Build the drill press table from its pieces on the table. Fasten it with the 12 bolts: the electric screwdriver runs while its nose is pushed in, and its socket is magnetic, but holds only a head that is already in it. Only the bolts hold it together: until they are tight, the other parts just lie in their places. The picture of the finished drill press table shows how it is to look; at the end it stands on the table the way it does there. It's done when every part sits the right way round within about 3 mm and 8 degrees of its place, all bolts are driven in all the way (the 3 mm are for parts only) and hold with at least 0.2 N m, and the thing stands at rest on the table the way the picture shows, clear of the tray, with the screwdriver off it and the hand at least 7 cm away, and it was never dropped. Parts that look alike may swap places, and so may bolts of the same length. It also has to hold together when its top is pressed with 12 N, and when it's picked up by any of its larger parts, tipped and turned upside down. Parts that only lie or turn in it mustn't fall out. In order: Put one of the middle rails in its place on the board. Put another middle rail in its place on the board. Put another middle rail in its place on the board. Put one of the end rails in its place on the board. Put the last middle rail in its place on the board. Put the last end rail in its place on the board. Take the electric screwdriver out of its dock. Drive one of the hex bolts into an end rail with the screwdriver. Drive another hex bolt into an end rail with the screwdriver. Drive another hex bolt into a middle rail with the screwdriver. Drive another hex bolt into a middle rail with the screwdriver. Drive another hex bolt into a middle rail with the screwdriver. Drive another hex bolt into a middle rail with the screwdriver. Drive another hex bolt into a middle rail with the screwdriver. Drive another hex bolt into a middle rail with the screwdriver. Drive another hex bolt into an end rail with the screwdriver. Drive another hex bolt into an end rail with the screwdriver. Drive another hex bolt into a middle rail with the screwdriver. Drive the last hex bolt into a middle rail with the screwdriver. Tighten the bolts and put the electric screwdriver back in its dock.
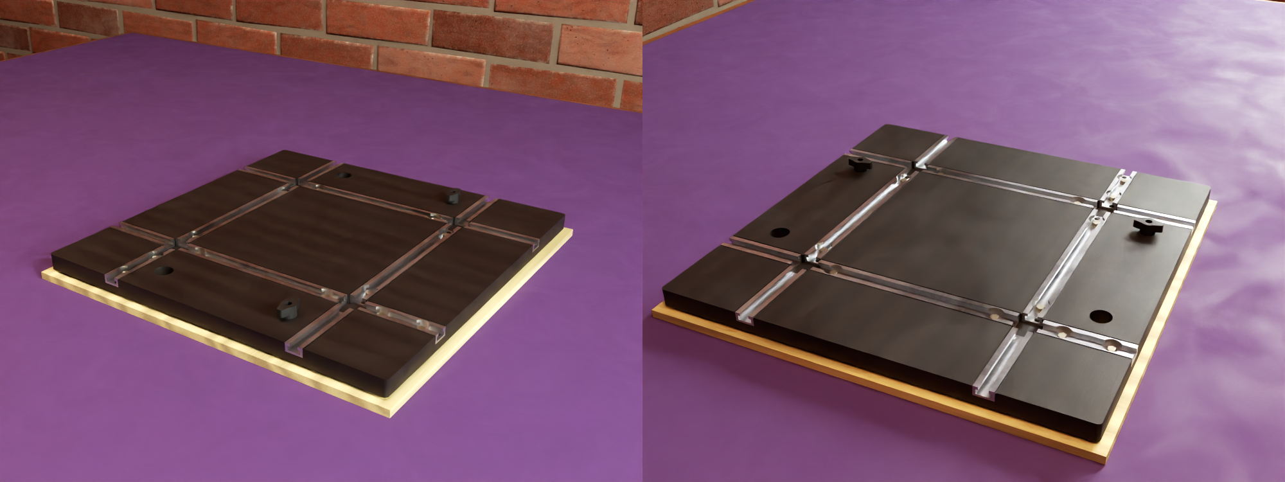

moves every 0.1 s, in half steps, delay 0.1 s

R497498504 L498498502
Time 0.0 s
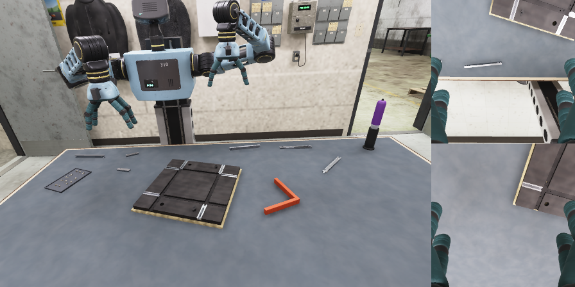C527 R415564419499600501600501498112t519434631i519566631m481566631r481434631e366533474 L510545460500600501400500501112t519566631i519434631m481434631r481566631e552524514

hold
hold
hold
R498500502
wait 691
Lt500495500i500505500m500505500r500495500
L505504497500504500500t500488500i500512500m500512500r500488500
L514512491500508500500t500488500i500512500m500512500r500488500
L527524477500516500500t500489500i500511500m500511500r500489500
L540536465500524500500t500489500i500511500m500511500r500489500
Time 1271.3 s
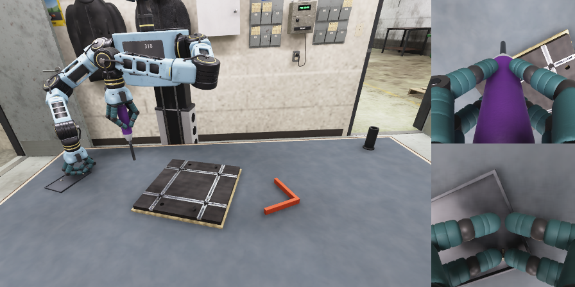C527 R347636460490599509570501572002t519491607i519509607m481508607r481491607e316554517 L416573441500600500571500570009t519513630i519488629m481489629r481511629e491532444

Li501520490m502516492r502482491
Rt500501500i500499500m500499500r500502500 Li502520490m502516492r502482491
Rt500501500i500499500m500499500 Li502520490m502516492r502482491
Rt500501500m500498500 Li502520490m502516492r502482491
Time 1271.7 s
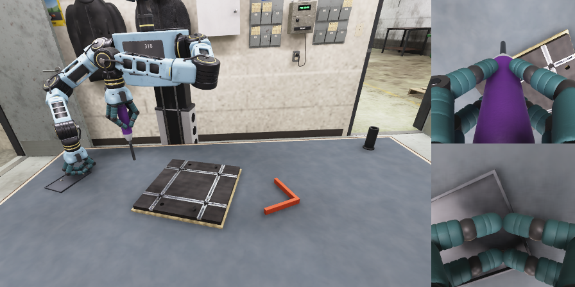C527 R347636460490599509570501572000t519492608i519507607m481507607r481493607e316554517 L416573441500600500571500570009t519513630i519488629m481489629r481511629e491532444

Rt500501500i500498500 Li502520490m502516492r502482491
Rt500501500 Li502520490m502516492r502482491
Rt500501500r500501500 Li502520490m502516492r502482491
Rr500502499 Li502520490m502516492r502482491
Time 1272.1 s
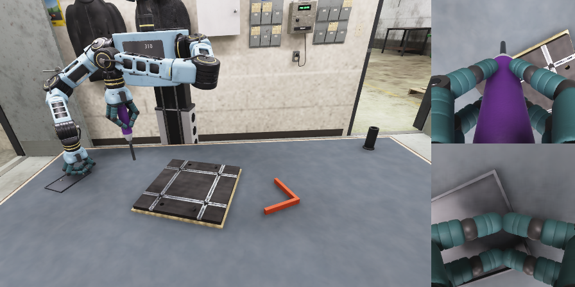C527 R347636460490599509570501572000t519493608i519506607m481506607r481494607e316554517 L416573441500600500571500570009t519513630i519488629m481489629r481511629e491532444

Rt500502499i500498499m500498499 Li502520490m502516492r502482491
Li502520490m502516492r502482491
Li502520490m502516492r502482491
Li502520490m502516492r502482491
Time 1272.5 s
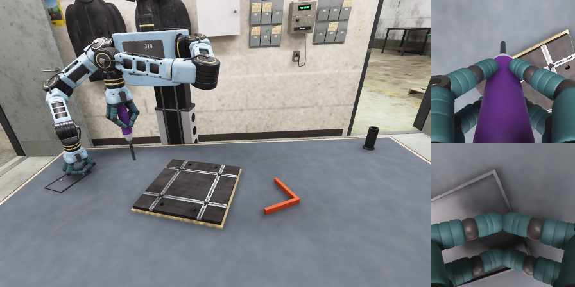C527 R347636460490599509570501572000t519493608i519506608m481505607r481494607e316554517 L416573441500600500571500570009t519513630i519488629m481489629r481511629e491532444

Li502520490m502516492r502482491
Li502520490m502516492r502482491
Li502520490m502516492r502482491
Li502520490m502516492r502482491
Li502520490m502516492r502482491
Rt500502499i500497498m500497499r500503498 Li502520490m502516492r502482491
Rt500504497i500493496m500494496r500506496 Li502520490m502516492r502482491
Rt500506495i500491493m500491493r500509493 Li502520490m502516492r502482491
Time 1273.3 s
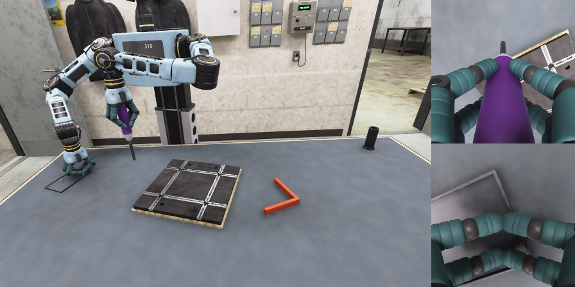C527 R347636460490599509570501572000t519493608i519506608m481505607r481494607e316554517 L416573441500600500571500570009t519513630i519488629m481489629r481511629e491532444

Ri500491493 Li502520490m502516492r502482491
Rt500506496r500509493 Li502520490m502516492r502482491
Li502520490m502516492r502482491
Li502520490m502516492r502482491
Li502520490m502516492r502482491
Li502520490m502516492r502482491
Li502520490m502516492r502482491
Li502520490m502516492r502482491
R502494502 Li502520490m502516492r502482491
R502490502 Li502520490m502516492r502482491
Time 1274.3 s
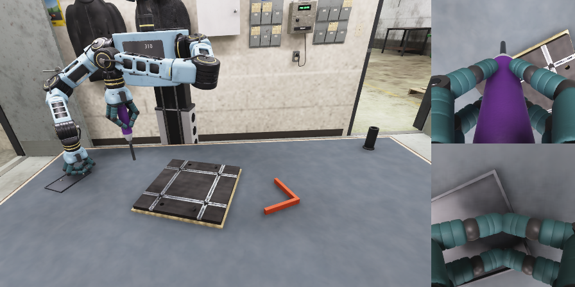C527 R347636460490599509570501572000t519494607i519505607m481505607r481495607e316554517 L416573441500600500571500570009t519513630i519488629m481489629r481511629e491532444

R502484502 Li502520490m502516492r502482491
R500480502 Li502520490m502516492r502482491
R500476502 Li502520490m502516492r502482491
R500470502 Li502520490m502516492r502482491
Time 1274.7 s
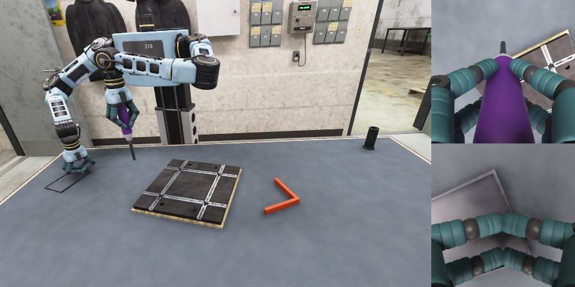C527 R347634460490599508570501572000t519494607i519505607m481505607r481495607e315553518 L416573441500600500571500570009t519513630i519488629m481489629r481511629e491532444

R502470500 Li502520490m502516492r502482491
R500474500 Li502520490m502516492r502482491
R502482500 Li502520490m502517492r502482491
Li502520490m502517492r502482491
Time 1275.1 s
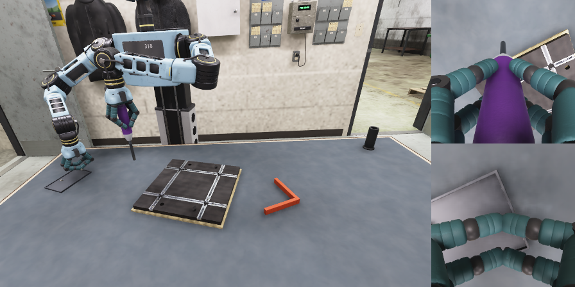C527 R347630460490599508570501572000t519494607i519505607m481505607r481495607e314551518 L416573441500600500571500570009t519513630i519488629m481489629r481511629e491532444

Li502520490m502516492r502482491
Li502520490m502516492r502482491
Li502520490m502516492r502482491
Li502520490m502516492r502482491
Li502520490m502516492r502482491
Li502520490m502517492r502482491
Li502520490m502517492r502482491
Li502520490m502516492r502482491
Li502520490m502516492r502482491
Li502520490m502516492r502482491
Li502520490m502517492r502482491
R498498502500498500500 L502496502500498502500i502520490m502517492r502482491
R496496501500494500500 L502498502501492504500i502520490m502517492r502482491
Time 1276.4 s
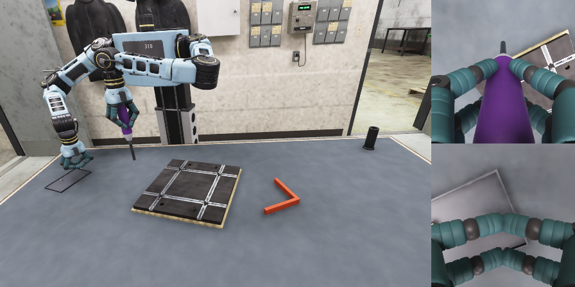C527 R347629460490599509570501572000t519494607i519505607m481505607r481495607e314551518 L416573441500600500571500570009t519513630i519488629m481490629r481511629e491532444

R491494502500490500500 L500500500504482509500i502520490m502516492r502482491
R487494501498484500500 L498502500507472516500i502520490m502516492r502482491
R484496501498476500500 L494504499512462521500i502520490m502517492r502482491
R478496499500470500500 L492506498515454526500i502520490m502517492r502482491
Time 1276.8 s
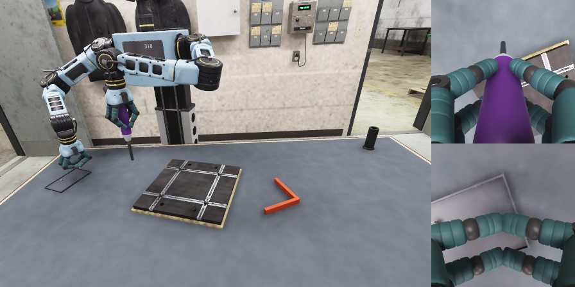C527 R345628460490599508565501576000t519494607i519505607m481505607r481495607e313550519 L415574440494600502563502578009t519513630i519488629m481490629r481511629e493533444

R474496499500466500500 L490508498519446526500i502520490m502517492r502482491
R472494498500466500500 L489512496523442527500i502520490m502516492r502482491
R474494499500466500500 L488514498525442528500i502520490m502516492r502482491
R478496499500470500500 L486518497527442528500i502520490m502517492r502482491e537528520
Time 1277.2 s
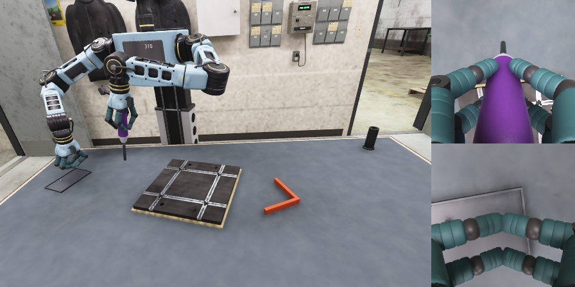C527 R340628460489599506549501587000t519494607i519505607m481505607r481494607e312549520 L412576440477597509536500593009t519513630i519488629m481490629r481511629e498538446

R482496500500476500500 L486520497531442527500i502520490m502517492r502482491
R487498501500482500500 L486524497535444526500i502520490m502517492r502482491
R491498502 L484528497538446524500i502520490m502517492r502482491
L484532497540446525500i502520490m502517492r502482491
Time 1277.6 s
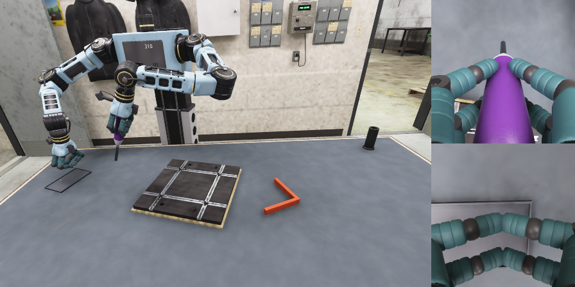C527 R337628459488599504537500593000t519494607i519505607m481505607r481494608e311547521 L409579439459590516505485599009t519513630i519488629m481490629r481511629e504543450

R500498502 L482534498542448523500i502520490m502517492r502482491
L482538500545450522500i502520490m502517492r502482491
L480540500547452520500i502520490m502517491r502482491
L478544499549454520500i502520490m502517491r502482491
